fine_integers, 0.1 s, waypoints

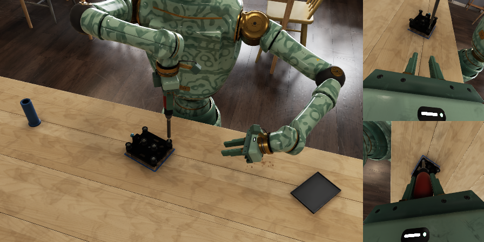R 449 36 243, 0 0 -100, 87 50 0, 34. L 465 247 106, 0 -86 -50, -100 0 0, 30. Base. Camera 1168 294 917, -68 -20 -71, -30 95 2
44943,3620,24300,-15754,-27144,9,3435,46503,24703,10598,15843,-15853,9125,2975,0,0,0

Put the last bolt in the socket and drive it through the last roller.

44943,3620,23500,-15751,-27145,5,18,46478,24652,10606,15760,-15876,9185,2975,1,24,-1
